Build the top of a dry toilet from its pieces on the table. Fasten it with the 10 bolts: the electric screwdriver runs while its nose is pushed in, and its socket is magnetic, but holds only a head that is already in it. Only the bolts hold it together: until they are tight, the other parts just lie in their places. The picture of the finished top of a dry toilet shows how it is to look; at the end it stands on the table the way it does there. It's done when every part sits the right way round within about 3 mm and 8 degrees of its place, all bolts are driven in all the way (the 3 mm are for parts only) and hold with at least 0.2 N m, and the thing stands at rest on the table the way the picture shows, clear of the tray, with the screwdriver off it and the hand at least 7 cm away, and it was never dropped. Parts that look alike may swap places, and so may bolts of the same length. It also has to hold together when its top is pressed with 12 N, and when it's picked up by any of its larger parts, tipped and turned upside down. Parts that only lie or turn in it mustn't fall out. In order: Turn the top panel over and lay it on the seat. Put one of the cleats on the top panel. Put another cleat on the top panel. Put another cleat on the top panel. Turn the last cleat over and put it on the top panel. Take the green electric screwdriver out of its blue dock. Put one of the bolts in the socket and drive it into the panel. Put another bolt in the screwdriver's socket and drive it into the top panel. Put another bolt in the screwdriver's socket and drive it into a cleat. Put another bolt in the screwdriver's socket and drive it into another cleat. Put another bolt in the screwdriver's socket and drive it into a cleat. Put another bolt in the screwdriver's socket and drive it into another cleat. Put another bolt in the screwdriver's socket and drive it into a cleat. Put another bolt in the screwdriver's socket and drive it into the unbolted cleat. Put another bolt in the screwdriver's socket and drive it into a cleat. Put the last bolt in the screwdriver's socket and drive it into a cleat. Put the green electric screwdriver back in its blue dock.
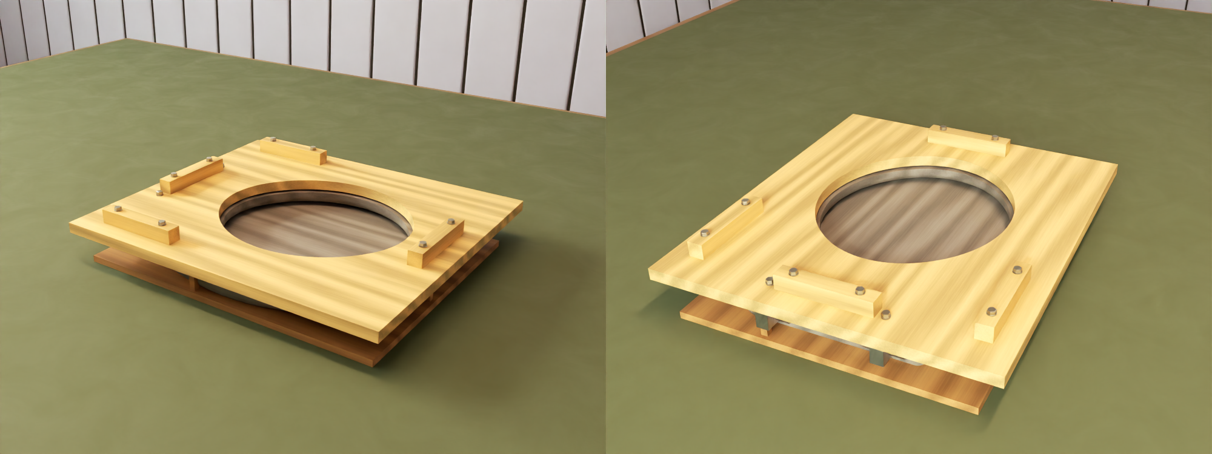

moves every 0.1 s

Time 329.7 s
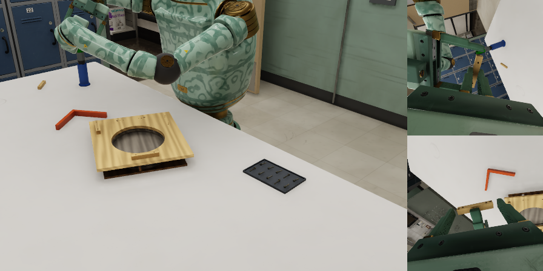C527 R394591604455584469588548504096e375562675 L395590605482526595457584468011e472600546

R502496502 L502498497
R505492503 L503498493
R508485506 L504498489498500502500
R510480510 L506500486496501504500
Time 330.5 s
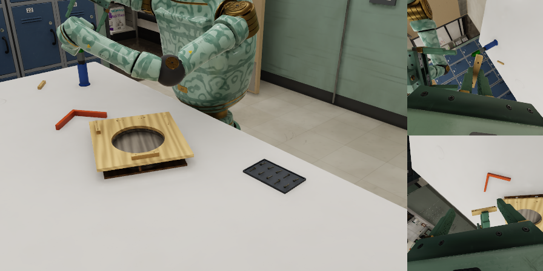C527 R396583612458586470587548513096e375556682 L399593598482534592443572462011e475600541

R474518525511486499500 L510514495487507514500
R471521526511486499503 L511514495488507514500
R470521526510485500500 L511514494488508513500
R470521526510485500496 L511515494488508513500
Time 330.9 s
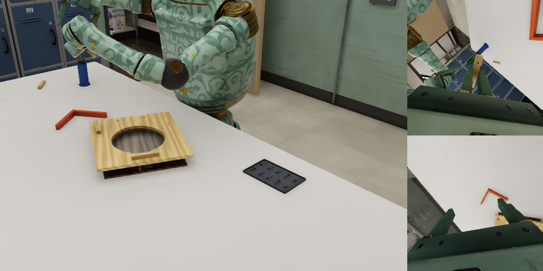C527 R385591622465590475582543538099e374569696 L403599595483546587426552458011e478602539

R471521526510484499500e506529530 L511514494488509513500
R471521526510484499500 L511514494488509512500e505505500
R470520527509484499500 L511513494488510512500
R470521526509484498500 L511515495488511512500
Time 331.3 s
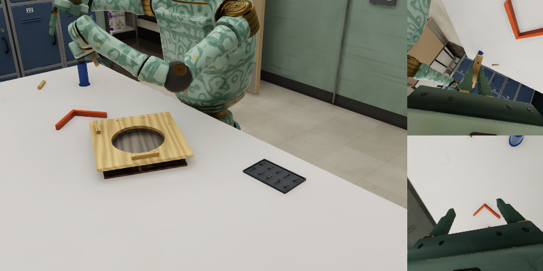C527 R374599632471594480573535559095e378580708 L407604593484556581414533460011e481604539

R470520526508484498500 L511513493488511512500
R471519526508484498500 L511513493488511511500
R471519527508483498500 L511513493488511510500
R471521526508483498500 L511513494489512510500
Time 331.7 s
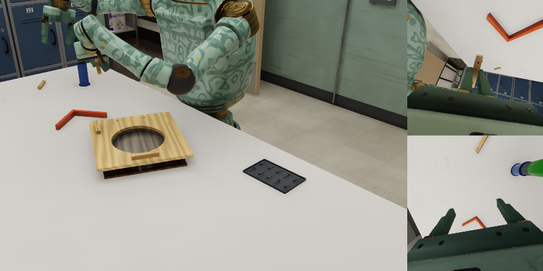C527 R360608645480597485555523580095e382585717 L412611590486568572404509473011e483606537

R471521526507483498500 L511513493489513510500
R472520525506483498500e506511507 L511512492489513510500
R472521525506483497500 L511512492489513509500
R472524525506484497500 L511512493489514509500
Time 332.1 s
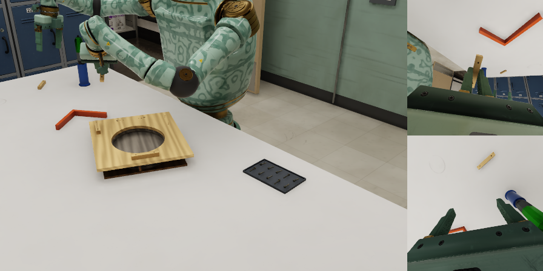C527 R348617655488599490535514593095e384589721 L416616586488576563401492491011e485607536

R473529523506484497500 L511512492489514508500
R475534522505485497500 L511512492489514508500
R477539521505485497500 L512512492489514507500
R477542521504486497500 L512512492489515507500
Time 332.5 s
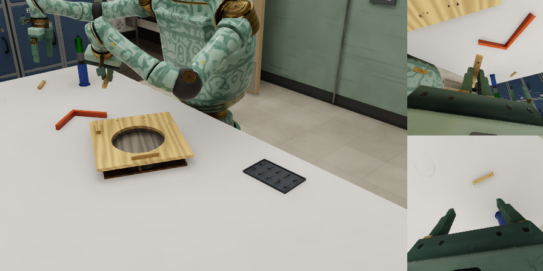C527 R337631665495600495514505599095e386595720 L420622583490584553403480513011e488608535

R478543518503487497500 L511511492489515507500e504505499
R480542516503489498500 L511511491489516506500
R484538512503491499500 L511511491489516505500
R490532508502494499500 L512511491490516505500
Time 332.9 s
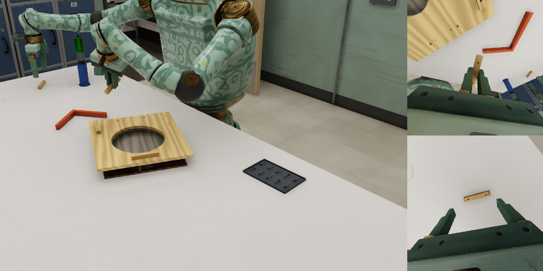C527 R328649672500600499498501600095e386604715 L425627579492591541411475538011e489610534

R496523503 L512511491490516504500
R499514500500499501500 L512511491490516504500
R500506499 L512510491490516504500
L512510491490517503500
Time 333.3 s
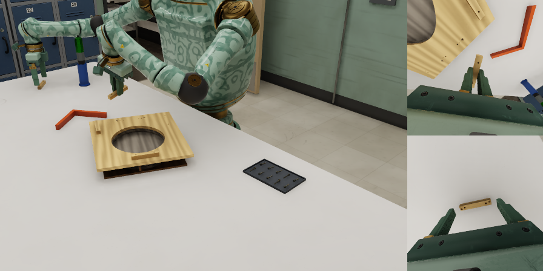C527 R327656674501600500495500600095e387607713 L429631575494595531422476558011e492611533

L511509491490517502500
L511509491490517502500
L511509491490517501500e506496494
L511509491491517501500e506491491
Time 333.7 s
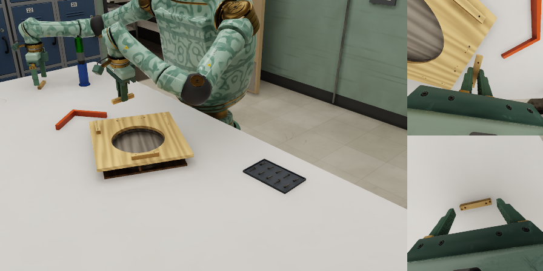C527 R327656673500600500495500600095e387607713 L433635572497598519440483578011e494611532

L511508490491517500500
L511509491491517500500e506494494
L510511492492515499500
L508514494494511499500e506502498
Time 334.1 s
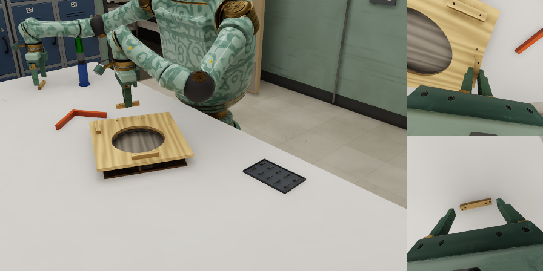C527 R327656673500600500495500600095e387607713 L438639567500600505463496593011e497608529

L506517496496507500500
L503518498498504500500
L502515500
L501510501
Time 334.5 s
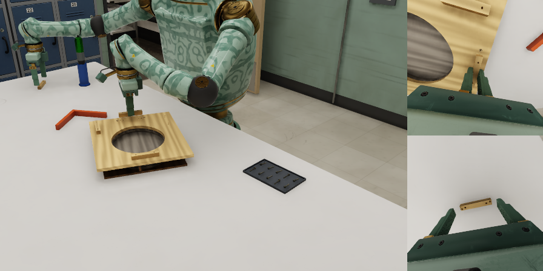C527 R327656673500600500495500600095e387607713 L439647566501600501470499595011e499613530

L500504500
L500501500
hold
hold
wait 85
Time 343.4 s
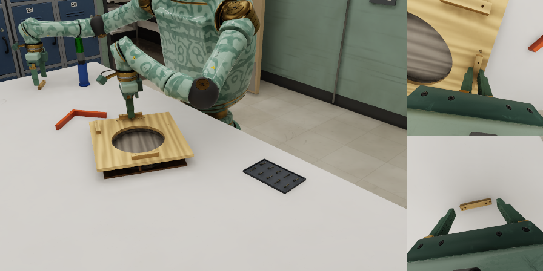C527 R327656673500600500495500600095e387607713 L439648566501600501470499595011e499614531

L500502501500500501500
L500504501
L500504500
L500503500
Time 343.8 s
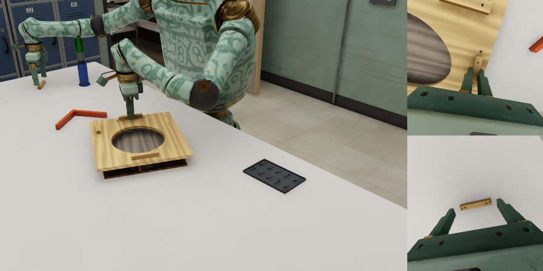C527 R327656673500600500495500600095e387607713 L439649566500600501470499595011e500615532

hold
L501501500
hold
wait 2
L500501500499500500500
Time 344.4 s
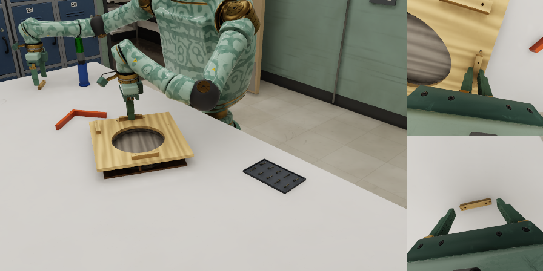C527 R327656673500600500495500600095e387607713 L439650566500600501470499595011e500616532

hold
hold
Le500484490
hold
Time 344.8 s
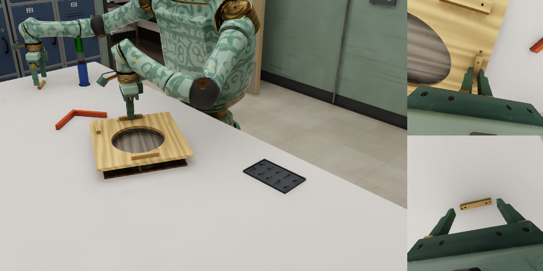C527 R327656673500600500495500600095e387607713 L439650566500600500470500595011e500613530

hold
hold
hold
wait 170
L501501501500500500515
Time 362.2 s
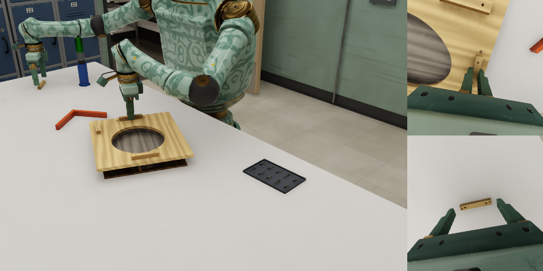C527 R327656673500600500495500600095e387607713 L439650566500600500470500595011e500611529

L501501501500500500514
hold
L500499500
hold
R501501500 L500497500
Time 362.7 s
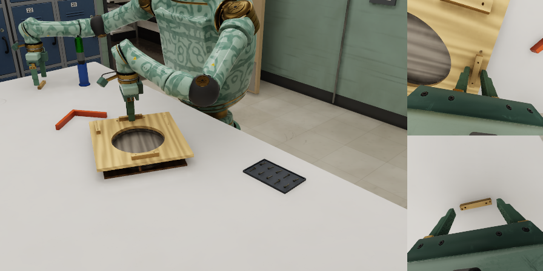C527 R327656673500600500495500600095e387607713 L439650566500600500470500595025e500611529

R501503500 L500495500
R501506501 L500490500
R500509501 L500486500
R501510501e503508497 L501483501
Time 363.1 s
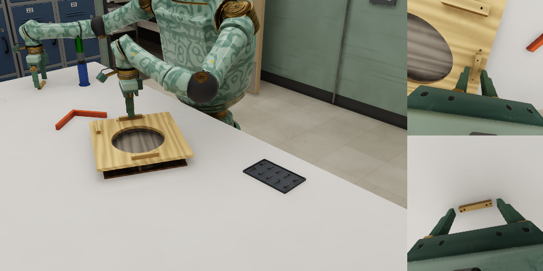C527 R327659673500600500495500600095e387608713 L439645566500600500470500595025e499608528

R501509500 L501483500
R501507500 L501486500
L500490500
R500502500 L500494500
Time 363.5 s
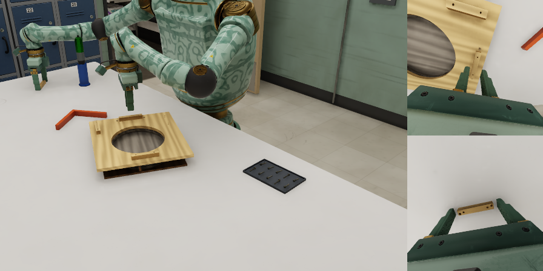C527 R327661673500600500495500600095e388610712 L439640566500600500470500595025e498603526

hold
hold
R501499500500500500471
hold
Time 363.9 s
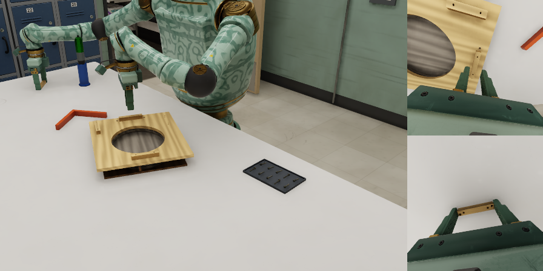C527 R327661673500600500495500600077e388610712 L439640566500600500470500595025e497603526

hold
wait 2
R500497501
R501494501
R501489500
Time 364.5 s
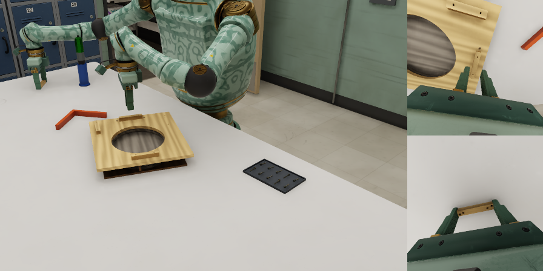C527 R327661673500600500495500600076e388610713 L439640566500600500470500595025e497603526

R501484500
R500480500
R500479500
R500483501
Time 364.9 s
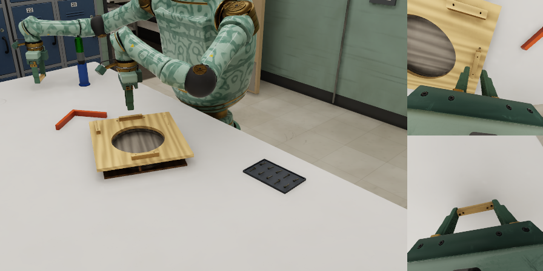C527 R327654673500600500495500600076e387607714 L439640566500600500470500595025e497603526

R500489501
R501494500
hold
hold
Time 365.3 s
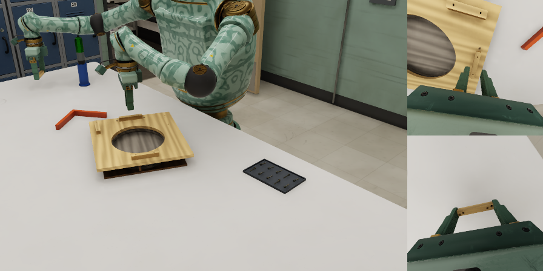C527 R327650674500600500495500600076e386605714 L439640566500600500470500595025e497603526

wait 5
R500498500 L501498500
R500494500e500493501 L501494501e501488498
R500487501e500484502 L501487501e503475497
R501479501e501476502 L500480500500500501500e504465499
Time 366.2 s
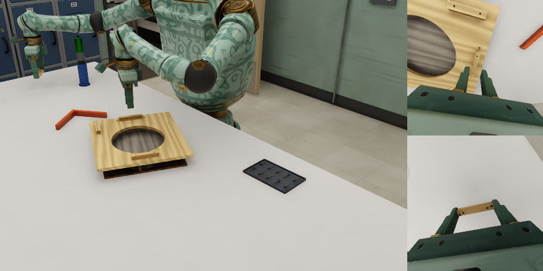C527 R327648673500600500495500600076e386602714 L439638566500600500470500595025e498598525

R501474501e503471500 L501475500e506460502
R501471500500500501500e503468498 L501471500e506457504
R500467500e504465497 L501467501e507455506
R500465500e505462495 L500464501e507453508
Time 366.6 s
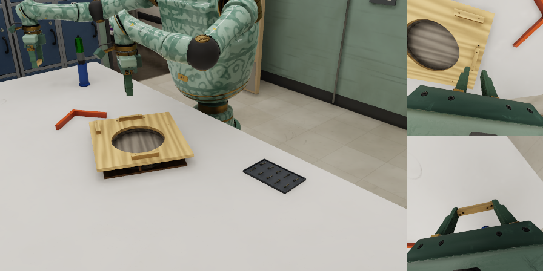C527 R327636674499600500495500600076e387589715 L439626566499600500470499595025e499580526

R501464500e506460493 L500464500e508453510
R501465500e508460491 L500465500e509454512
R501466501e510461489 L501467500e509457514
R501470501e511463488 L501469500e509461514
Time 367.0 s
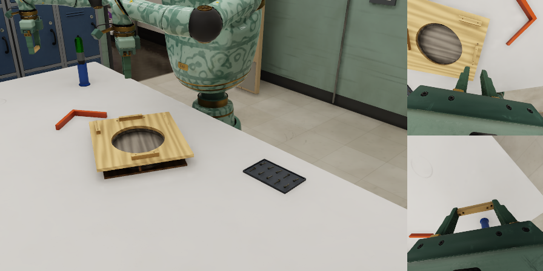C527 R327621674500600500495500600076e387575714 L439611566499600500470499595025e501561527

R501475500e511467487 L500474500e509467514
R501480500e511473486 L500480500e508474514
R500486500e511480487 L500487500e507481512
Re509487489 L500494500e505489510
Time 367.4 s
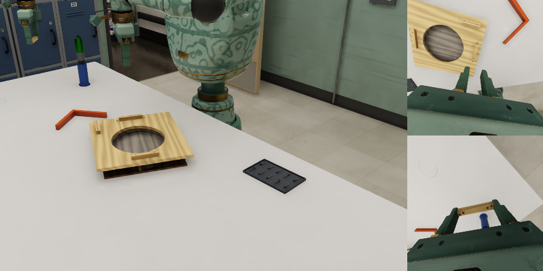C527 R327613673500600500495500600076e388565712 L439603566499600500470499595025e502550529

R501499501500500500500e507493491 Le504495508
L500500500500500500500
R501500500
L501500500
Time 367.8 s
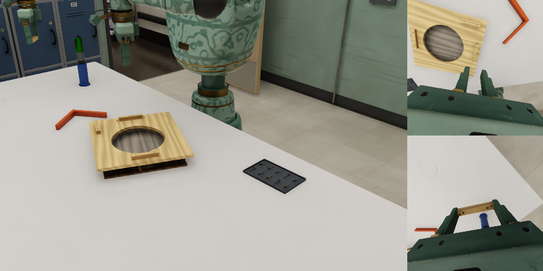C527 R327613674500600500495500600076e390564710 L439603566499600501470499595025e503549531

hold
hold
hold
hold
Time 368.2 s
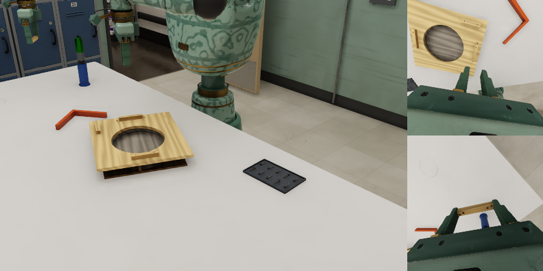C527 R327613674500600500495500600076e389564710 L439603566499600500470499595025e503549531

hold
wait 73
R504499497499501499500 L501499501501499501500
R509499494498503498500 L501499501503498502500
R517500488495505495500 L502499501505496504500
